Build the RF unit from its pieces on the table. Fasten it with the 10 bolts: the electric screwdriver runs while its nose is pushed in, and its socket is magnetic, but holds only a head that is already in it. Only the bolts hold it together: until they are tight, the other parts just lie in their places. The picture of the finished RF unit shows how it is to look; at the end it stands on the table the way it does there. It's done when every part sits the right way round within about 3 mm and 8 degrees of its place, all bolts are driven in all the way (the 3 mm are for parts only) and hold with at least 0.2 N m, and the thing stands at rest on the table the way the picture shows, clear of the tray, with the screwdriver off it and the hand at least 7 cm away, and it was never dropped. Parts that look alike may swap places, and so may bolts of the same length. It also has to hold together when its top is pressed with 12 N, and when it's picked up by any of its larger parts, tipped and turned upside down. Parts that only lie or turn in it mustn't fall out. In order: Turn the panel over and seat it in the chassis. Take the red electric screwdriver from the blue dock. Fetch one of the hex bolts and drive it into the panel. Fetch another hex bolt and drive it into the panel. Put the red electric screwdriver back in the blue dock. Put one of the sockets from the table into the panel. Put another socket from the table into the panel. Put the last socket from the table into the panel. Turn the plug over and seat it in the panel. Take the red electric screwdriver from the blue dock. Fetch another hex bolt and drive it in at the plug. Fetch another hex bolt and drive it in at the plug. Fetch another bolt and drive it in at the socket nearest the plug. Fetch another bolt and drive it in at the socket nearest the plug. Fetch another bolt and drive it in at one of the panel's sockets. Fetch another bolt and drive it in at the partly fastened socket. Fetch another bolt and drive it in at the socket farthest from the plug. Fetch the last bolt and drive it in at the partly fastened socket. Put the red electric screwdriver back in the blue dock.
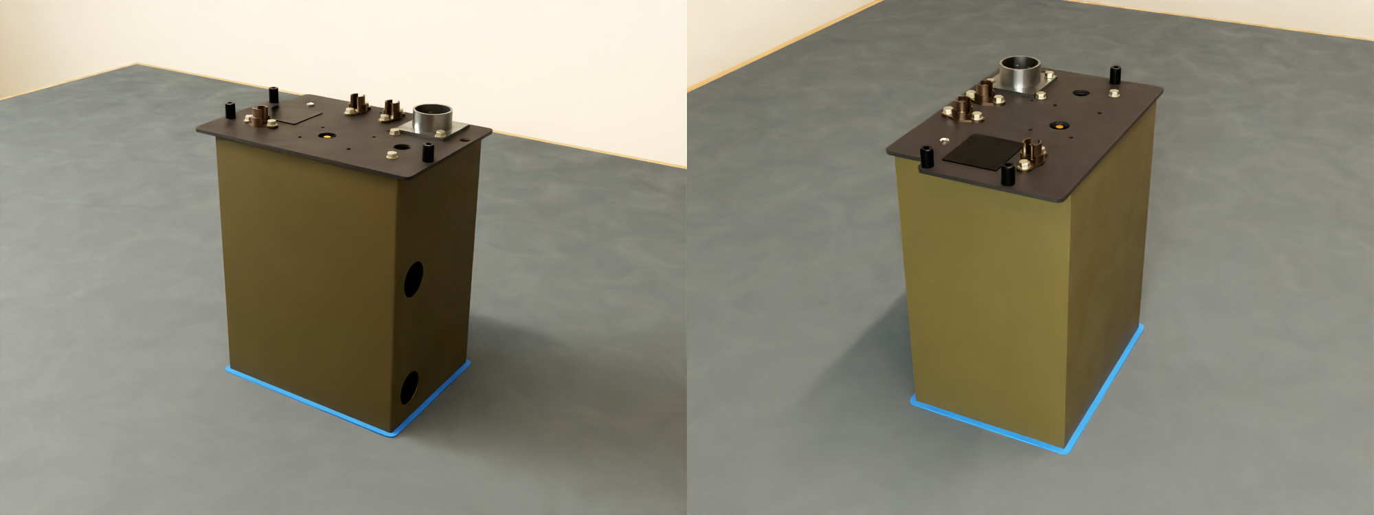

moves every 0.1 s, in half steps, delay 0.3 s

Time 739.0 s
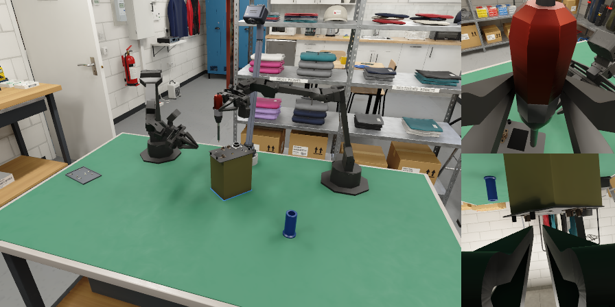C527 R466636527589538474529498596008 L489596530431534437431494572033

R373548463507520531500 L543474537491512508500
R370546468507520531500 L532476520
R368542475509520530500 L525476501
R362540481510520532500 L520476489497500511500
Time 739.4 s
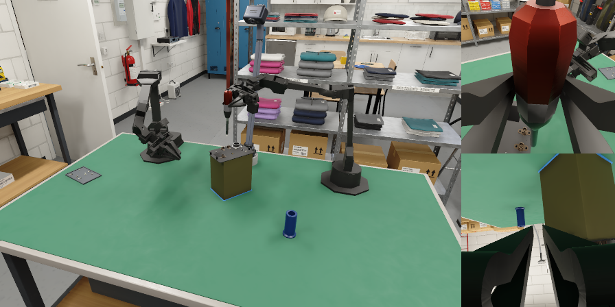C527 R447646521578554468539499592008 L497596540428535441434490575033

R360538488512520530500 L519476485
R360536493512522530500 L518474484498498510500
R361534503512522530500
R361534509512520530500 L516460485
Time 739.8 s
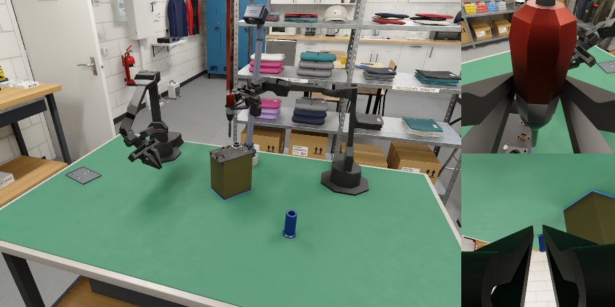C527 R427655518564568465548500588008 L499600541426534442436493576033

R361532517513520529500
R359530522515520527500
R360528529515522527500
R360526534515520527500
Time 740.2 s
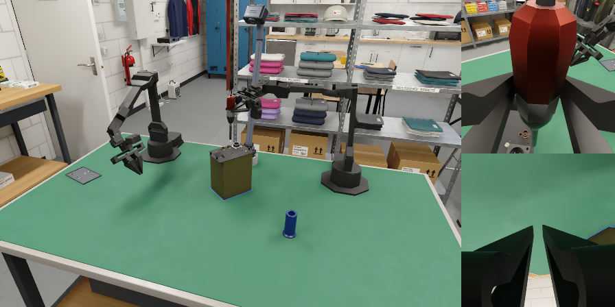C527 R406662520549580465557501582008 L500602541427535441436493576033

R361522542515520527500
R362520549516520526500
R365518554516522526500
R368516560517522525500
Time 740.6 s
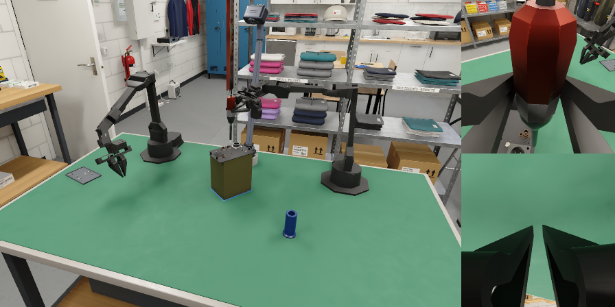C527 R385668526533589469566501575008 L500602541427535441436494576033

R369514567517520525500
R371512573519520523500
R375508577519520523500
R381506580519520523500
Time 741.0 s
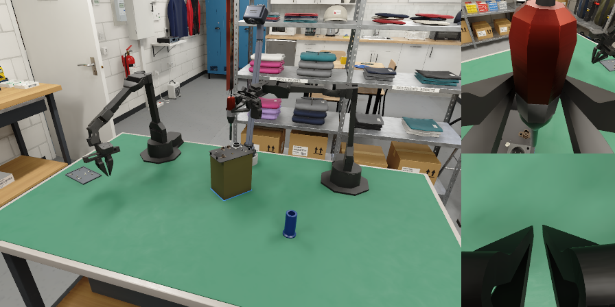C527 R365673536519595477573502568008 L500602541427535441436494576033

R392504581518518522500
R404502576516516520500
R421506568515514516500
R437510559512512513500
